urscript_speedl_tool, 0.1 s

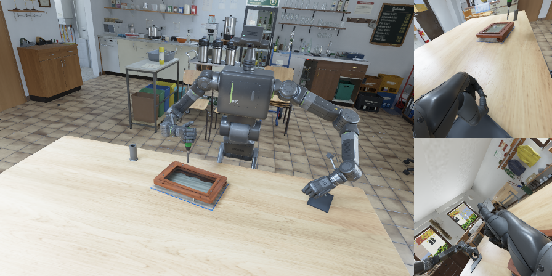R 12 518 1092, 99 -8 -6, -8 -22 -97, 0, tips 65 95 79, 22 39 68, 5 35 64, -12 32 64, -27 35 69. L 536 743 950, -18 90 39, 91 0 41, 0, tips 18 -40 105, 19 -53 107, 7 -45 63, -11 -42 56, -22 -42 51. Base. Camera 779, 3 45 89, 100 -7 0

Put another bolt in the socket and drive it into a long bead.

speedl(in_tool([-0.012, 0.057, 0.188, 0.41, 0.31, -0.31]), a=5) # right
rq_move(255) # right
set_thumb([0.000, 0.000, 0.000]) # right
set_index([0.000, 0.000, 0.000]) # right
set_middle([0.000, 0.000, 0.000]) # right
set_ring([0.000, 0.000, 0.000]) # right
set_little([0.000, 0.000, 0.000]) # right
speedl(in_tool([0.087, -0.182, 0.019, 0.19, 0.58, -0.32]), a=5) # left
rq_move(254) # left
set_thumb([0.000, 0.000, 0.000]) # left
set_index([0.000, 0.000, 0.000]) # left
set_middle([0.000, 0.000, 0.000]) # left
set_ring([0.000, 0.000, 0.000]) # left
set_little([0.000, 0.000, 0.000]) # left
set_base([0.000, 0.000, 0.00])
